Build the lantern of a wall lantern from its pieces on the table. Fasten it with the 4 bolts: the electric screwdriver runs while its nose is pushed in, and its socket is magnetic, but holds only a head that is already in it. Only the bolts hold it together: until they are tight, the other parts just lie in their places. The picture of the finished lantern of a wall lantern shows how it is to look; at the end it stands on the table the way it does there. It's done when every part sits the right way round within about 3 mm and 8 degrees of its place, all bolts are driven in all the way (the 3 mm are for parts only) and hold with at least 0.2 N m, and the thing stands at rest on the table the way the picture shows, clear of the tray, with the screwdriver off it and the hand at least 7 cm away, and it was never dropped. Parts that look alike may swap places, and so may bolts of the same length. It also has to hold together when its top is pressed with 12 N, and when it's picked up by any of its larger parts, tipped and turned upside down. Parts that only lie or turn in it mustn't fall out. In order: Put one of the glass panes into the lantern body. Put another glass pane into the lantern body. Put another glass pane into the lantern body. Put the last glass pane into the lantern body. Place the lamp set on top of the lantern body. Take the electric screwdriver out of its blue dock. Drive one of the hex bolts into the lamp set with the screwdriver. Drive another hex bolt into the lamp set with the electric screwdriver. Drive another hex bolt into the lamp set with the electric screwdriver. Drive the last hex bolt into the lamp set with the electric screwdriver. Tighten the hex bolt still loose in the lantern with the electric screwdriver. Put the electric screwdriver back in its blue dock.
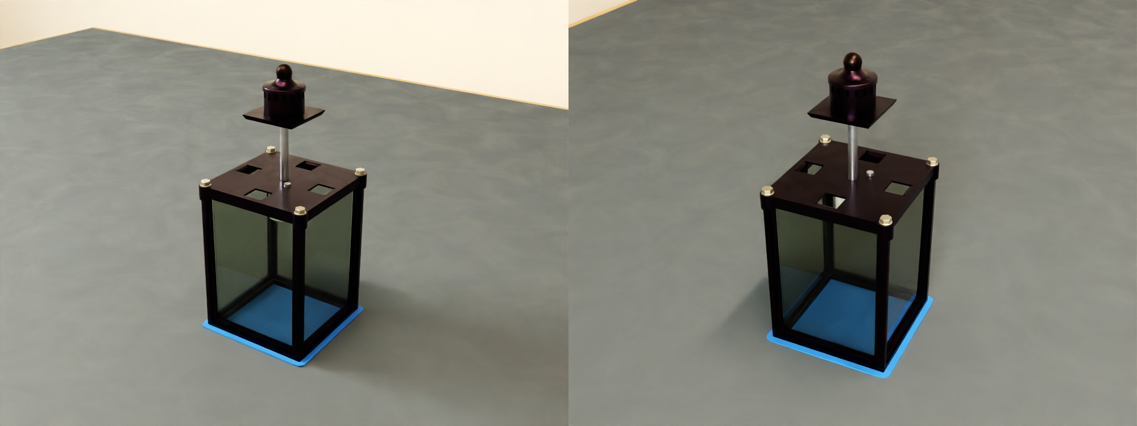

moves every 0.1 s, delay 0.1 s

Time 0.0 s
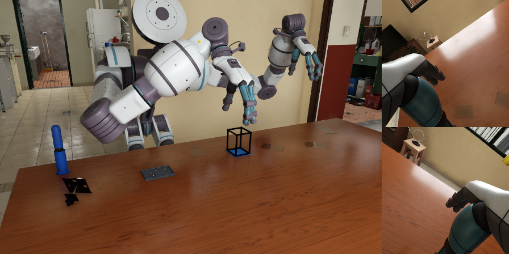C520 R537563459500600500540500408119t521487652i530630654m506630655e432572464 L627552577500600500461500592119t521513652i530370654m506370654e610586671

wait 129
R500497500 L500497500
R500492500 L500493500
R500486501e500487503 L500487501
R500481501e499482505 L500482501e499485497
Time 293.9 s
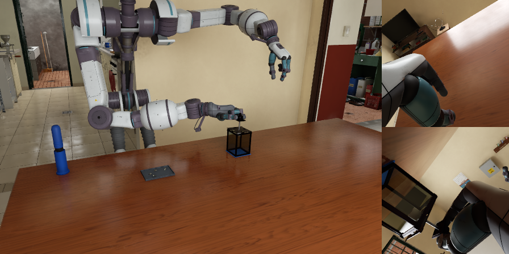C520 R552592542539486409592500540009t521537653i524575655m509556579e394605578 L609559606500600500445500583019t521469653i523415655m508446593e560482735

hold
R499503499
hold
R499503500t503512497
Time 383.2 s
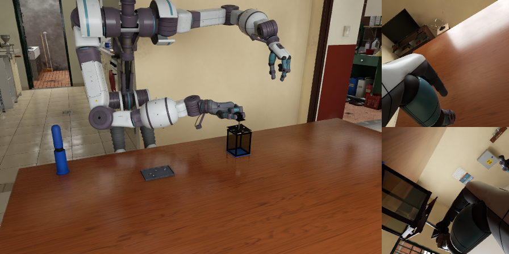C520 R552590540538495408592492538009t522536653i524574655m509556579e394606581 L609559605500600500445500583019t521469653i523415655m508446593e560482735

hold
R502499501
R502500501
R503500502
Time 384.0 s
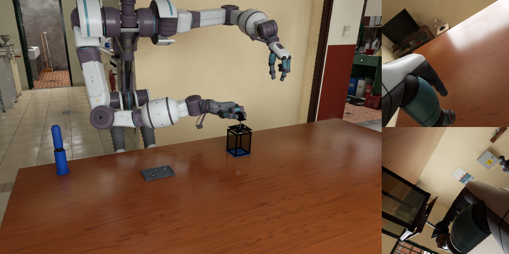C520 R553590541538495408592492538009t522536653i524574655m509556579e395606581 L609559605500600500445500583019t521469653i523415655m508446593e560482735

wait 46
Rt500512497
hold
hold
Rt501512497
hold
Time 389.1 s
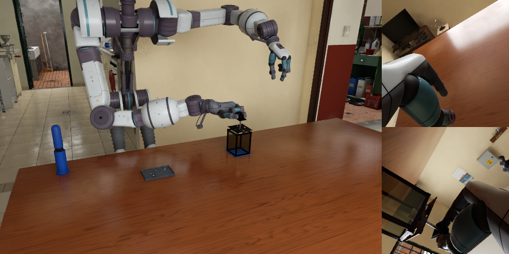C520 R553590541538495408592492538009t521536653i524574655m509556579e395606581 L609559605500600500445500583019t521469653i523415655m508446593e560482735

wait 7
Rt502512497
hold
hold
hold
hold
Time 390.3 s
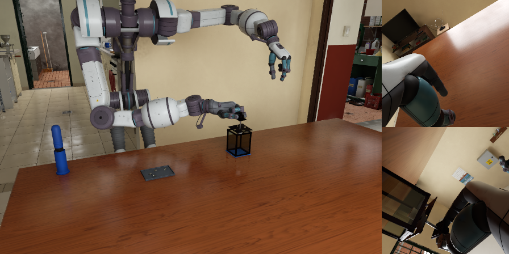C520 R553590541538495408592492538009t522536653i524574655m509556579e395606581 L609559605500600500445500583019t521469653i523415655m508446593e560482735

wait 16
R499500500500500498500
R499501500
R499502501500500498500
R500501500
R500502500
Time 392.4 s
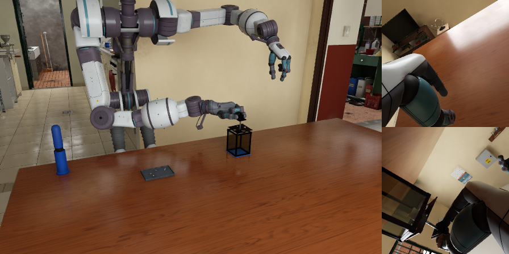C520 R553590541538494408592490538009t522536653i524574655m509556579e395607583 L609559605500600500445500583019t521469653i523415655m508446593e560482735

hold
hold
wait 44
R499500499
hold
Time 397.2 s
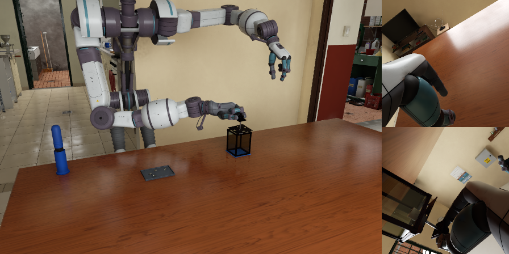C520 R553591541538494408592489538009t522536653i524574655m509556579e395607583 L609559605500600500445500583019t521469653i523415655m508446593e560482735

R498500498
R498500498
R498500498
R499500498
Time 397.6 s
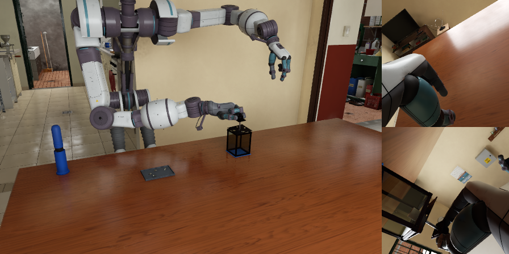C520 R552591540538494408592489538009t522536653i524574655m509556579e394607583 L609559605500600500445500583019t521469653i523415655m508446593e560482735

hold
R499500499
hold
hold
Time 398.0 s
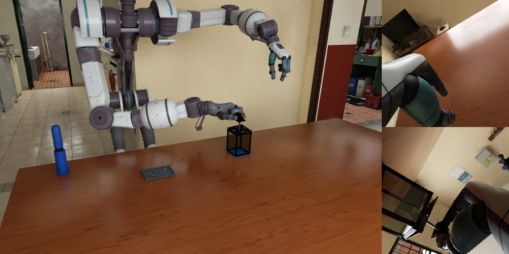C520 R552591540538494408592489538009t522536653i524574655m509556579e394607582 L609559605500600500445500583019t521469653i523415655m508446593e560482735

Ri502486495
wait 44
R500500499
hold
R501500498t501512497
hold
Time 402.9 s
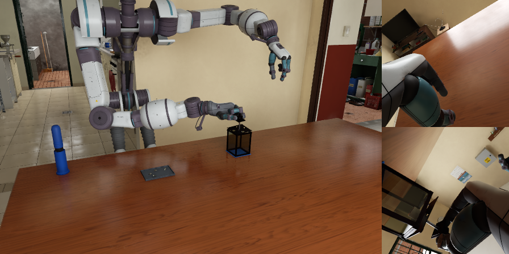C520 R552591540538494408592489538009t522536653i524574655m509556579e394607582 L609559606500600500445500583019t521469653i523415655m508446593e560482735

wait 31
Ri502487496
hold
hold
hold
hold
hold
hold
hold
hold
hold
hold
hold
hold
hold
hold
R500501500499500501500
R500502501498500501500
R500503501497500501500
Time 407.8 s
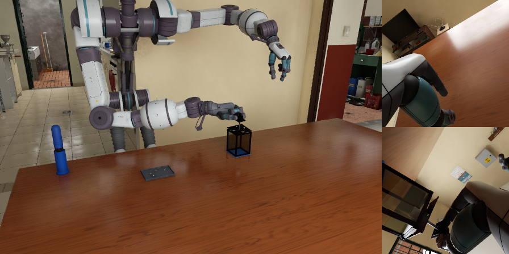C520 R552591539538494408592490538009t522536653i524574655m509556579e394607582 L609559606500600500445500583019t521469653i523415655m508446593e560482735

R500503502497499501500
R500503502496499502500
R501502502496500502500
R501502502
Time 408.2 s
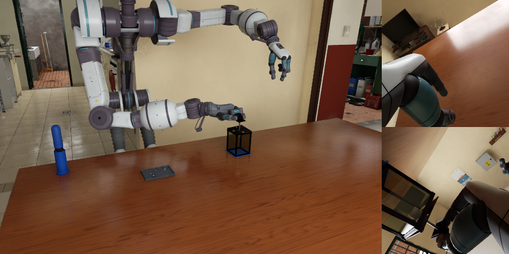C520 R552592540539490408592493540009t522536653i524574655m509556579e393607582 L609559606500600500445500583019t521469653i523415655m508446593e560482735

R501501502498500501500
hold
R501500501
R501501501
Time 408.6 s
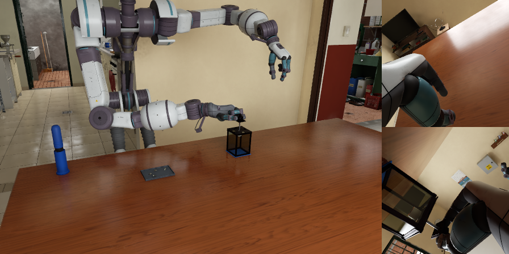C520 R552592541539488409592496539009t522536653i524574655m509556579e394607582 L609559605500600500445500583019t521469653i523415655m508446593e560482735

R501502501499500501500
hold
hold
hold
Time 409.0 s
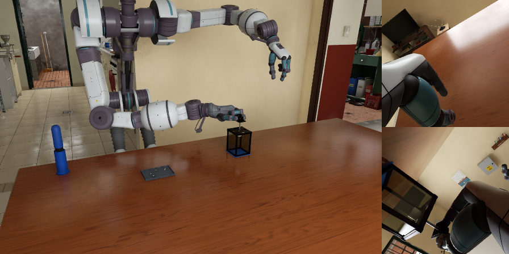C520 R553593541539487409592497540009t522536653i524574655m509556579e394607582 L609559605500600500445500583019t521469653i523415655m508446593e560482735

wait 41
Rt502512497
hold
hold
hold
hold
hold
hold
hold
hold
hold
hold
hold
hold
Rt501512497
hold
hold
hold
hold
hold
Rt501509498i502490497
Rt500503499i500497499
Rt500499500i500501500
hold
Rt500499500i500501500
R500500501
Rt500498500i499502500
Rt500497500
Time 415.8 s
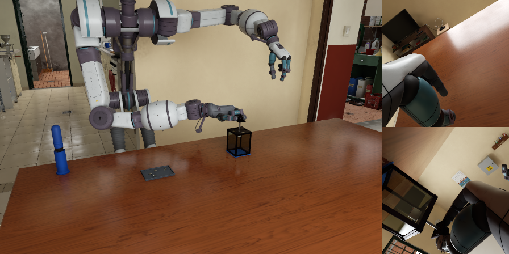C520 R553593541539487409592497540012t522534653i524577655m509556579e394607582 L609559605500600500445500583019t521469653i523415655m508446593e560482735

Rt500498500i499503500m500499502
Rt500500501i500504499m500499507
Rt500501500
Rt500498500i499506500m499500508
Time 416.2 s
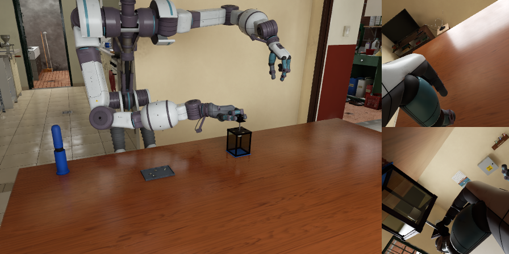C520 R553593541539487409592497540015t522532653i523580655m509554583e394607582 L609559605500600500445500583019t521469653i523415655m508446593e560482735

Rt500496500i499506501m499500507
Ri499505500m500500506
Rt500498500m500500503
Rm500500502
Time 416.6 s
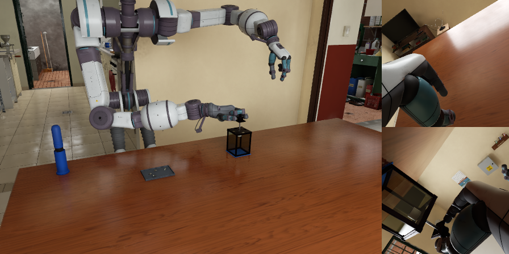C520 R553593542539487409592497540021t521529653i522587655m509554591e394607582 L609559605500600500445500583019t521469653i523415655m508446593e560482735

Ri500501500
R499500503t500497500i500503500
R497499508
R495499513
R493498517e494503506
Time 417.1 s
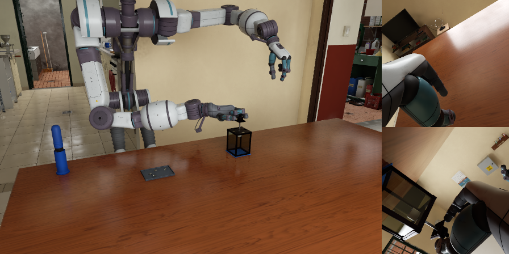C520 R552592542539487409592497540024t521528653i522589655m508554593e393607583 L609559605500600500445500583019t521469653i523415655m508446593e560482735

R491497521
R490497523
R492499519
R495498513
